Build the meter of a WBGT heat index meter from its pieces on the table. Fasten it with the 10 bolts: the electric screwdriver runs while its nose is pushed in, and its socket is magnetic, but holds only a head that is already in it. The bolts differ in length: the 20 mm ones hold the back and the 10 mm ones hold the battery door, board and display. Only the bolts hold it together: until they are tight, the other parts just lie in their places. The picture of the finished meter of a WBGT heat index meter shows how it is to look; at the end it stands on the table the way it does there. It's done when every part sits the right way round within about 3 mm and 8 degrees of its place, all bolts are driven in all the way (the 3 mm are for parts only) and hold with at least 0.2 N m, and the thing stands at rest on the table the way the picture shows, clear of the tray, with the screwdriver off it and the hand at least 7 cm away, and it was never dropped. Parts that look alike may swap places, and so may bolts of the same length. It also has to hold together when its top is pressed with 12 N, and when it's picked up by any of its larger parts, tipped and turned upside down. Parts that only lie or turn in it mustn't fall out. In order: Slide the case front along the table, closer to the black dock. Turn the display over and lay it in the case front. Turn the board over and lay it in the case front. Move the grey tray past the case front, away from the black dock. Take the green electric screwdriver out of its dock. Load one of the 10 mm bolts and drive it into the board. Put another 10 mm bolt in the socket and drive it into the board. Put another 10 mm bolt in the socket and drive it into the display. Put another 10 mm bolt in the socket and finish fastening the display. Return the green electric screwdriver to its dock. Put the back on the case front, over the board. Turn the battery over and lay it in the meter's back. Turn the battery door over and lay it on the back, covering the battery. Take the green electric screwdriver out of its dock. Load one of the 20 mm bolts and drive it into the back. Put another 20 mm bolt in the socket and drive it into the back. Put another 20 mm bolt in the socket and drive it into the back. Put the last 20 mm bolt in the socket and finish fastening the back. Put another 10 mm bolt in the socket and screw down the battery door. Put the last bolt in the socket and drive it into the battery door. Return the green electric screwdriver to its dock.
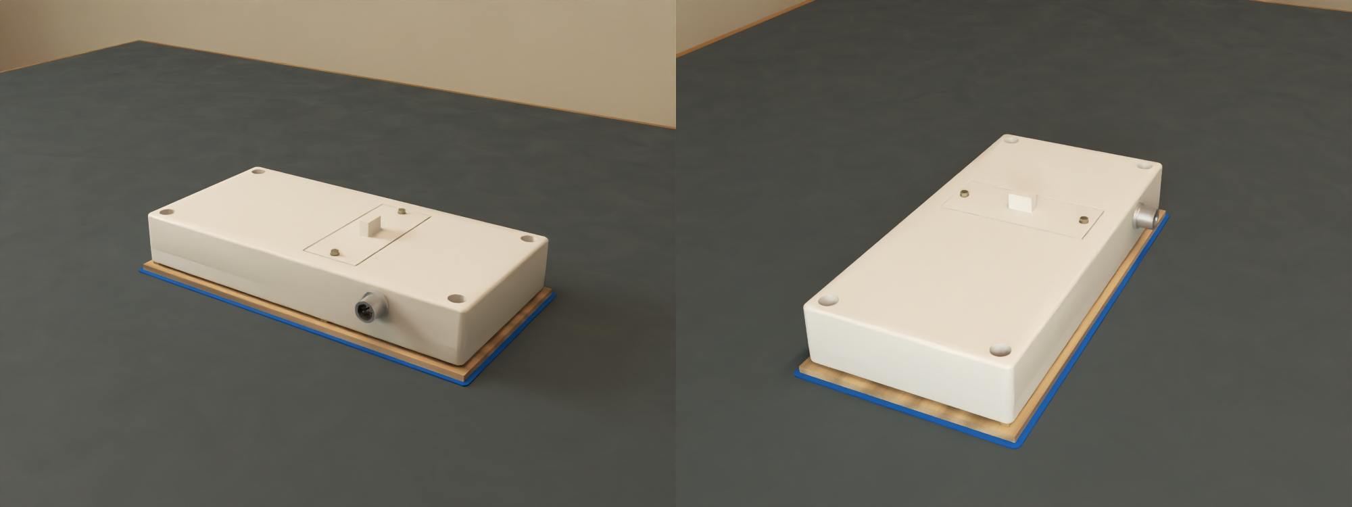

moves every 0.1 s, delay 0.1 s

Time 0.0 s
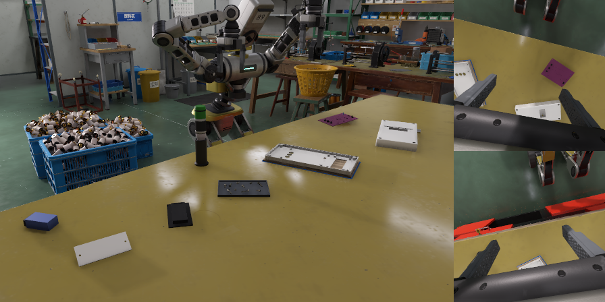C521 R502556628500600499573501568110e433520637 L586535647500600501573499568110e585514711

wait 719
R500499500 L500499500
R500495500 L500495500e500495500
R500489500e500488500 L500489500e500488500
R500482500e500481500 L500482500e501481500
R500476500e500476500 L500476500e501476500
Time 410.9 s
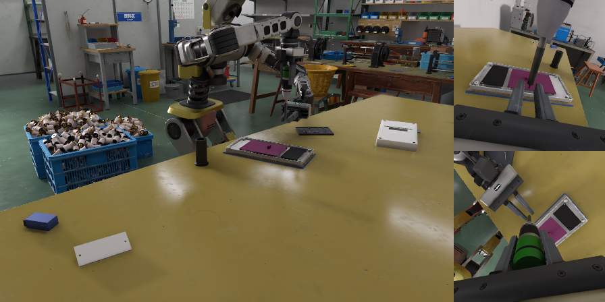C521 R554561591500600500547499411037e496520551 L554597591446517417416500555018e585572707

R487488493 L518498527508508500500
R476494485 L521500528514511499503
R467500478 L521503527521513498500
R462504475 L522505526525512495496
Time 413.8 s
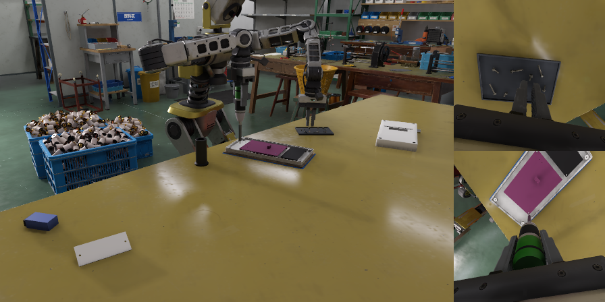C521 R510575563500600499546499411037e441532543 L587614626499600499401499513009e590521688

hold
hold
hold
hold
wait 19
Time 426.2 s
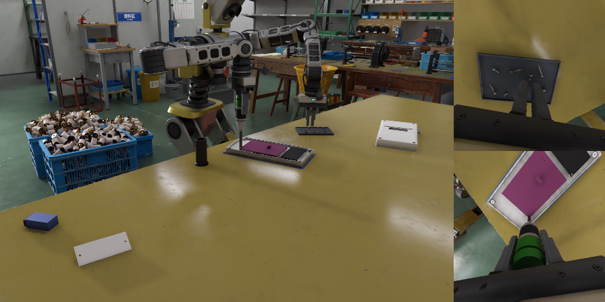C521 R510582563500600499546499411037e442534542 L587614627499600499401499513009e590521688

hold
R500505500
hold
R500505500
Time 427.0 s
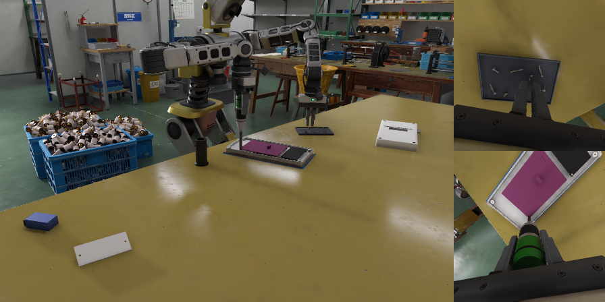C521 R510583563500600499547499411037e442534542 L587614627499600499401499513009e590521688

hold
hold
hold
hold
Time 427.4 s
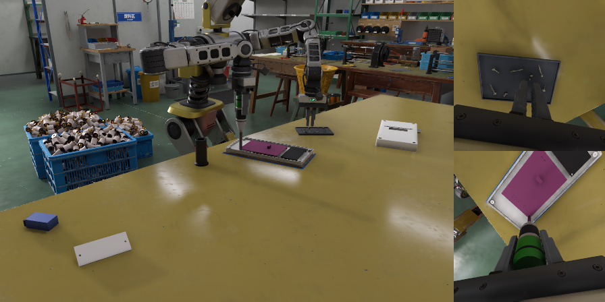C521 R510583563500600499547499411037e442534542 L587614627499600499401499513009e590521688

hold
hold
hold
hold
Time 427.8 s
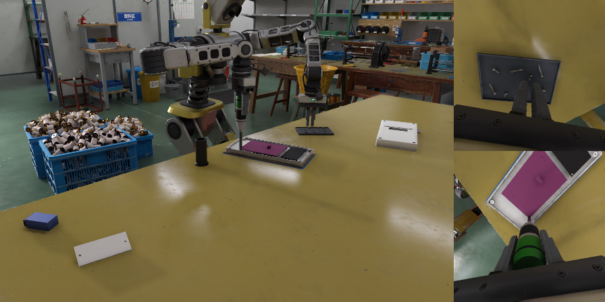C521 R510583563500600499547499412037e442535542 L587614627499600499401499513009e590521688

hold
R500505500
hold
hold
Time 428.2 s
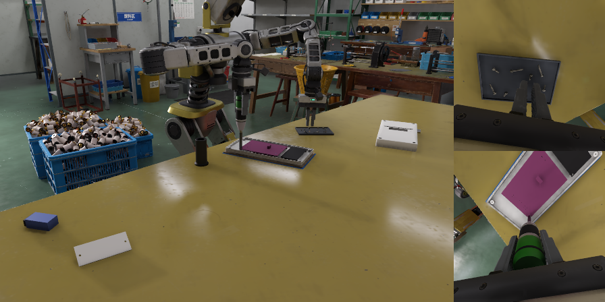C521 R510583563500600499547499412037e442535542 L587614627499600499401499513009e590521688

R500505500
hold
hold
R500505500
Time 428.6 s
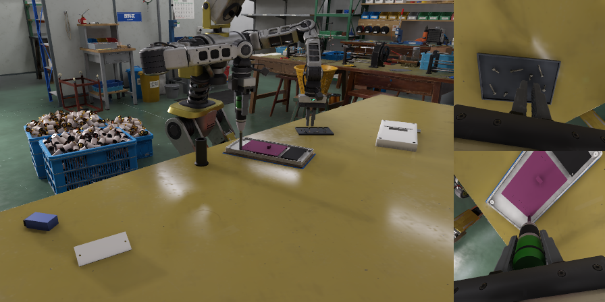C521 R510583563500600499547499411037e442535542 L587614627499600499401499513009e590520688

hold
hold
R500506500
hold
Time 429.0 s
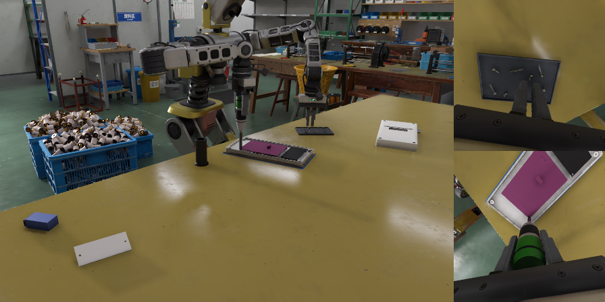C521 R511583563500600499547499412037e442535542 L587614627499600499401499513009e590520688

hold
hold
hold
hold
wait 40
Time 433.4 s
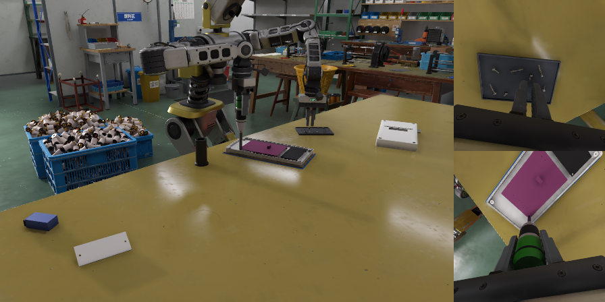C521 R511583563500600499547499411037e442535542 L587614627499600499401499513009e590520688

hold
hold
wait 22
R500504500 L500503499500502499500
R500500500 L500508500501506499500
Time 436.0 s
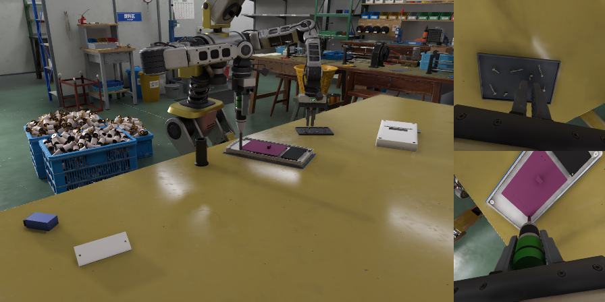C521 R511583563500600499547499411037e442535542 L587614627499600498401499513009e590520688

R500495500 L500510500501508500500
R499491500 L500509500501505500500
R499487500 L500506500500503500500
R499483500 L500505501e501507501
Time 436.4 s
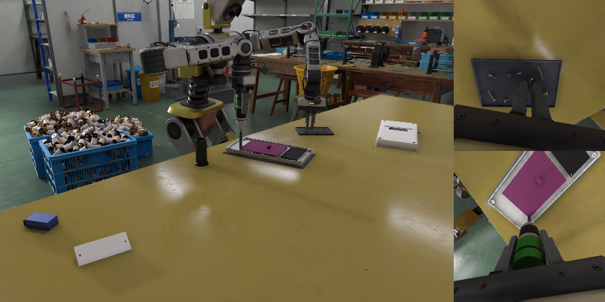C521 R510581563500600499547499412037e441534542 L587617626499600500402499521009e590523687

R500487500e501495500 L500505500500500500500e502509503
L500504500
R500497500 L501503500e502507501
L500505500
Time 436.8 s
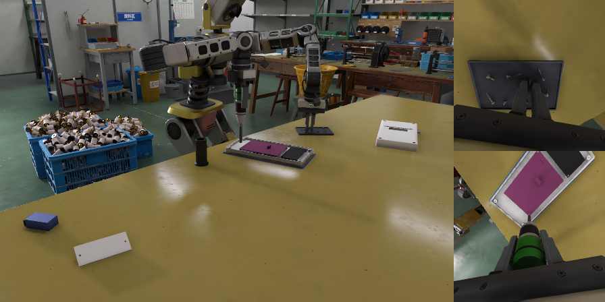C521 R510577563500600499546499411037e442533542 L587619627500600500402500522009e590526687

L500504500
hold
L500502500500500500491
hold
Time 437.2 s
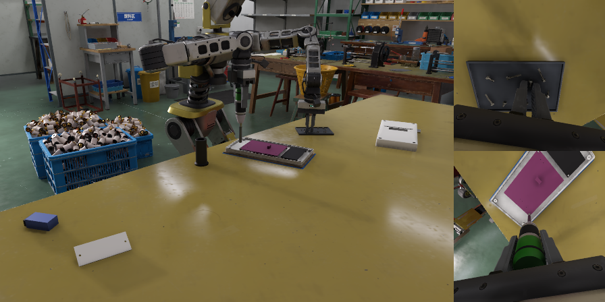C521 R510576563500600499547499411037e442532542 L587620627499600500402500522009e591527688

hold
hold
hold
hold
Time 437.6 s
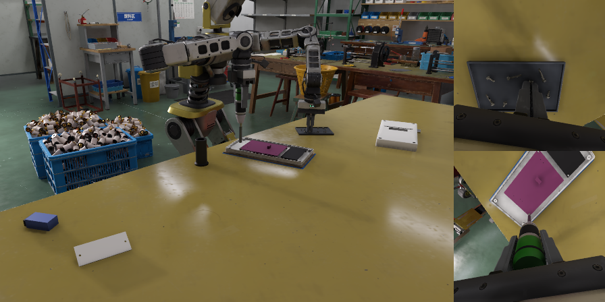C521 R510576563500600499547499411037e442532542 L587620626500600500402500522002e591527688

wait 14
R501496500 L499499501
R501487500 L499490501
R500474501 L499480500498502502500
R500462501 L497474498494507509500
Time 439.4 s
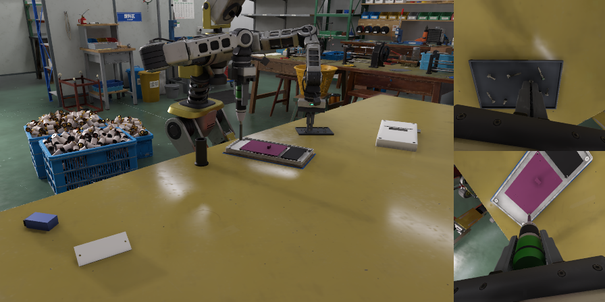C521 R510573563500600499547499412037e442532542 L587617627499600500403499522002e591526688

R505457503 L493473496490511516500
R516460510 L488473493487513520500
R526470517 L484476489483513521500
R534486522 L481483485480512521500
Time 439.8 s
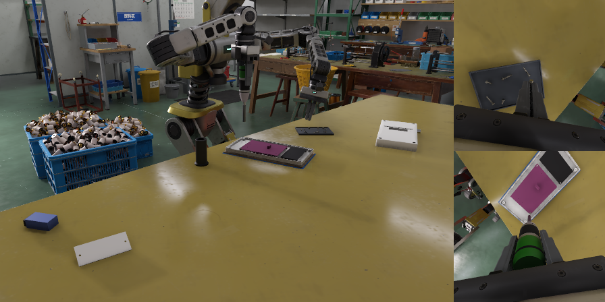C521 R515556566500600499547499411037e449527541 L583605624474596485410482540002e593527698

R539498525 L477488483478511520500
R541502525e544486506 L473491479477509518500
R541501526e541480510 L471491476475506517500
R541500526 L470492473474502516500
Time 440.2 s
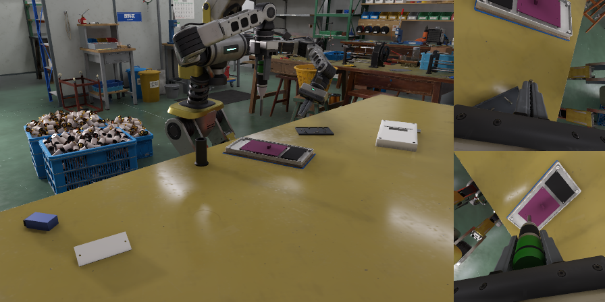C521 R532555577500600499546499411037e469521542 L572600615446575462424475560002e594540706

R540501525 L471494470472499514500
R537502523 L473497468472495512500
R531501519 L476497467473492510500
R522500514 L479498468475489507500
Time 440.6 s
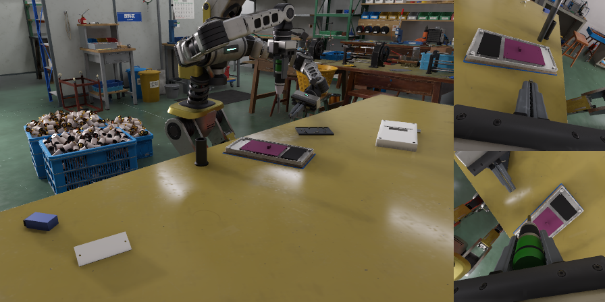C521 R548555588500600499547499412037e487516548 L560598602436542436426487566002e591557708

R513500508 L483500472479488504500
L489500480486490502500
R501499500 L494500487492493501500
R500499500 L497500494
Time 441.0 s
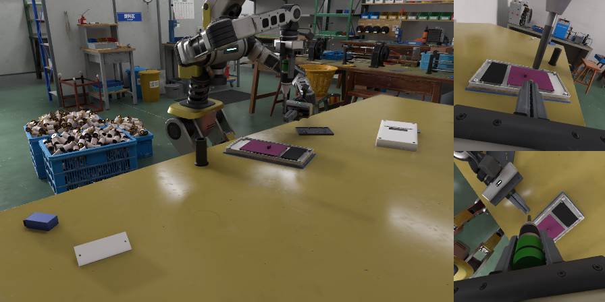C521 R553556591500600499547499411037e494516552 L554597591445519418417499556002e584574708

hold
hold
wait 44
R500500500
R502503501e500499501
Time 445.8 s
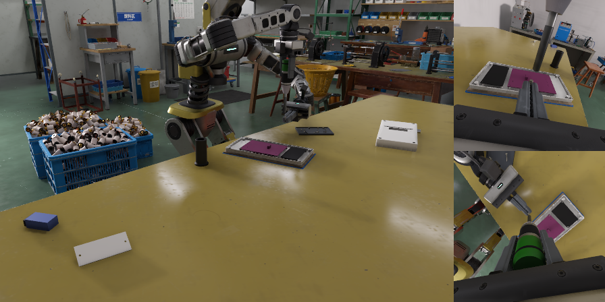C521 R553556591500600499547499412037e494516552 L554597590446517417416500554002e582576707

R504507501 Le502497500
R503507501
R501505500
R500504500
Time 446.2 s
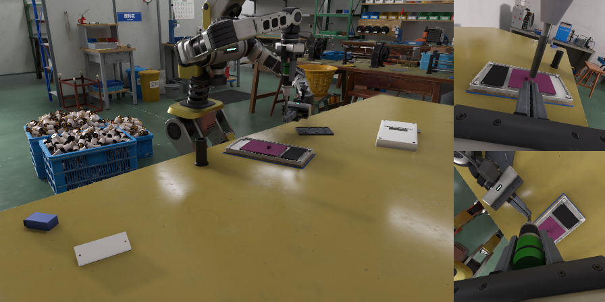C521 R554559591500600499547499412037e495516552 L554597590446517417416500554002e583575707

R500503500
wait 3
L500499500
hold
hold
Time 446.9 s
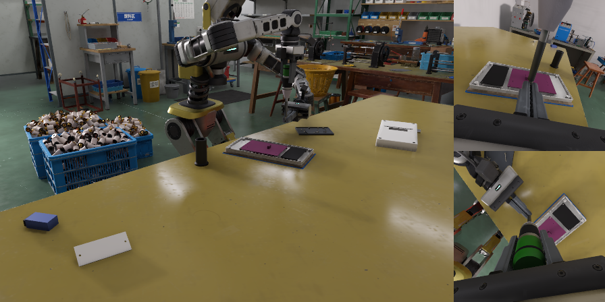C521 R554560591500600499547499412037e495517552 L554597590446517417416499554002e583575707

R500499501
hold
R500500501
R500502500
R500504500
R500505500
R500506501
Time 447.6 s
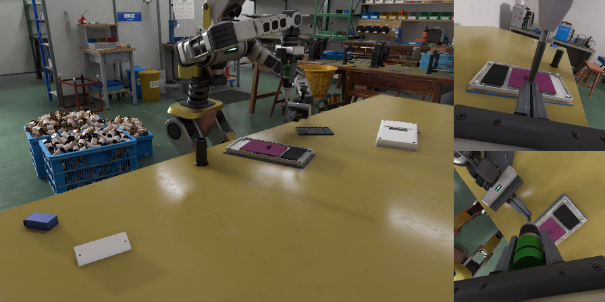C521 R554561591500600500547499412037e495517552 L554598591446518417416499554002e583575707

R501506501
R501506501 L500497500499500501500
R500505500
hold
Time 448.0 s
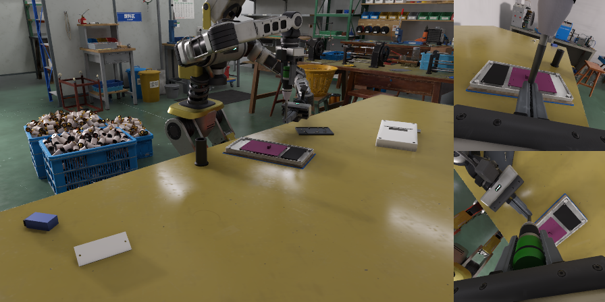C521 R555562591500600499547500412037e495518552 L554598591447518417416499554002e583575707

hold
R500501500 L499497500
R500498500
R501498500
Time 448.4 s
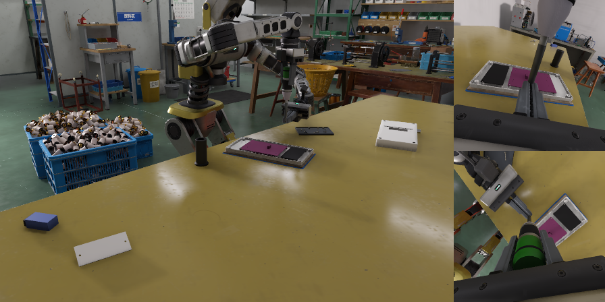C521 R554562591500600499547499412037e495518552 L554598591446518418416499554002e583575707

hold
hold
R500501501
hold
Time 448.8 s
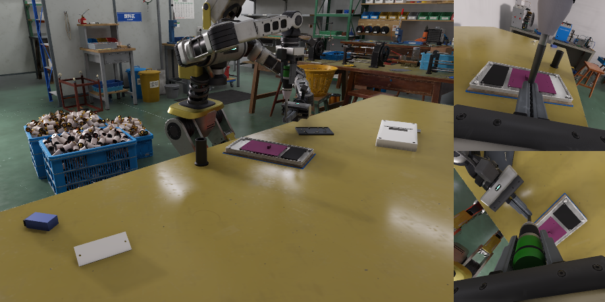C521 R555561591500600500547500412037e495517552 L554597591446517417416499554002e583575707

hold
hold
hold
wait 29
L500499500500500500516
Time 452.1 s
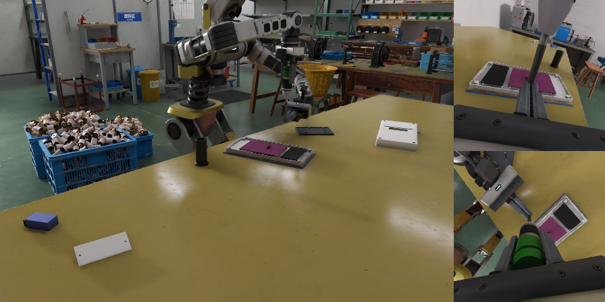C521 R554561592500600499547499412037e495517552 L554598591446517417416499554002e583575707

hold
hold
L500502500
hold
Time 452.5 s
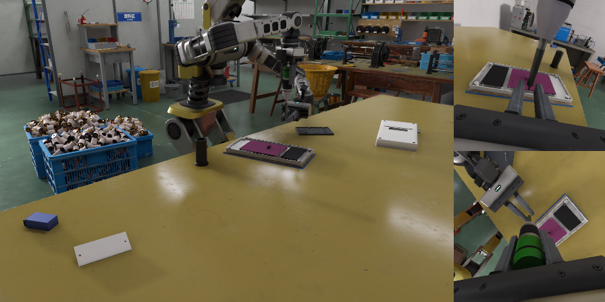C521 R555562592500600500547499412037e495518552 L554597591446517417416499554018e583575707

hold
R500494500 L503500504
R500487500 L508498512
R499486494 L515496519503501501500
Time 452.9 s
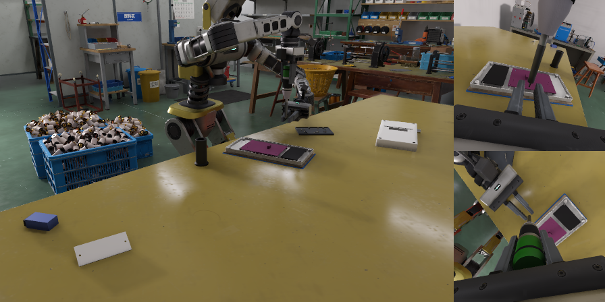C521 R555560591500600500547499411037e495517552 L555597592446517417416499554018e583575708

R497491482 L522497524510504503500
R496500469 L527498524517505505500
R496508459 L529500521524505506500
R496515460 L528502518528503506500
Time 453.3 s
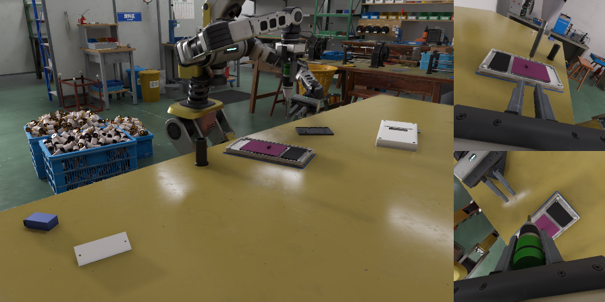C521 R553559582501600500547499412037e491517550 L565596602441529425419484557018e587567714

R496519468 L526503516529500505500
R497521479 L523503515527498503503
R499523487 L519503513524497501500
R500521493 L515505509519496501495
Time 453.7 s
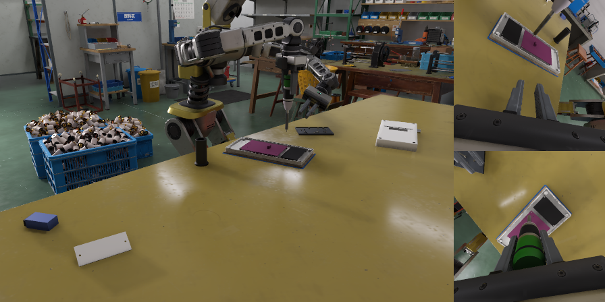C521 R552567569501600499547499412037e485523546 L576597609439553441421457544021e592553710

R500517497 L510507506513496500500
R499511500 L506506504507498500500
hold
R500500500 L500500500501500500500
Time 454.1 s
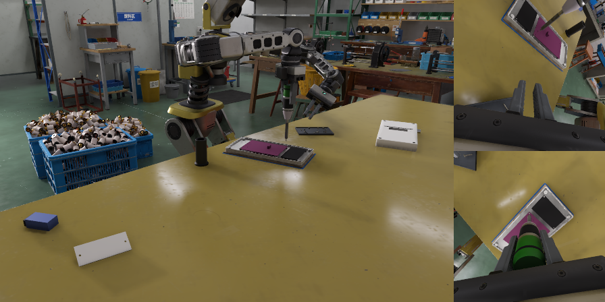C521 R552574568500600499547499412037e484526545 L580600612440562449420450533015e593547707

hold
L500500500
Le500496500
hold
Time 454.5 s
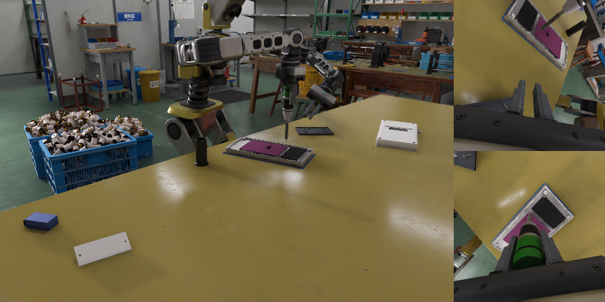C521 R552575568500600499547499411037e484527545 L580600612440562449420450533015e593547707

hold
hold
hold
hold
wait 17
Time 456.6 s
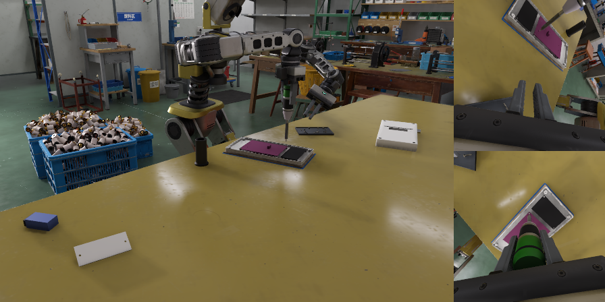C521 R552575568500600499547499411037e484526545 L580600611440562449420450533015e593546707

hold
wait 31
R501503500
R501507500
R501508501
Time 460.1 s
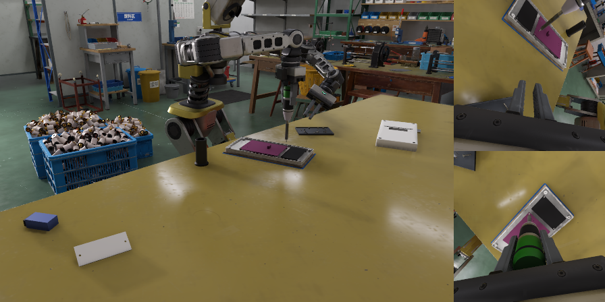C521 R552576568500600499547499411037e484527545 L580600611440562449420450533015e593546707

R500505501
R500503500
R500502500
R500502500
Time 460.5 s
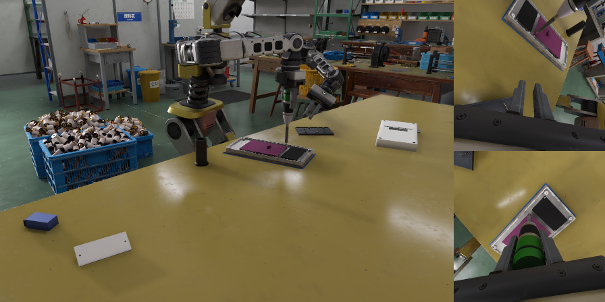C521 R553578568500600499547499412037e484528545 L580600611440562449420450533015e593546706

R500502500
hold
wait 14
R500500500
R500501500
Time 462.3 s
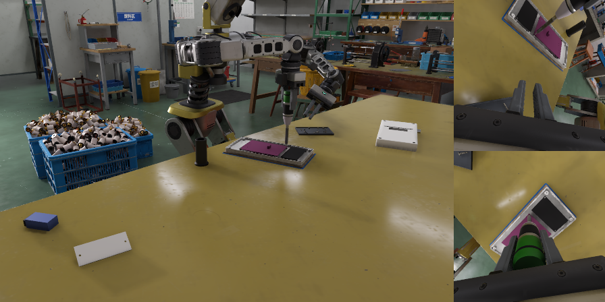C521 R553579568500600499547499411037e484528545 L580600611440562449420450533015e593546706

R500501501
R500501501
R500501500
R500501500
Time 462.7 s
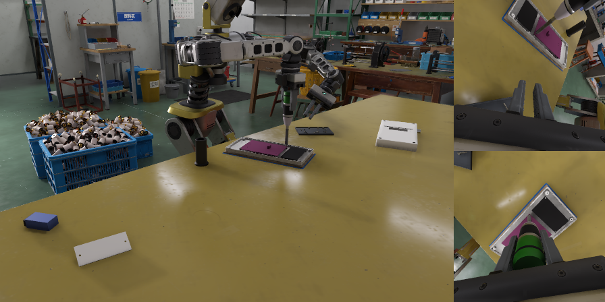C521 R553580568500600499547499411037e484529545 L580600611440562449420450533015e593546706

hold
R500500500
hold
hold
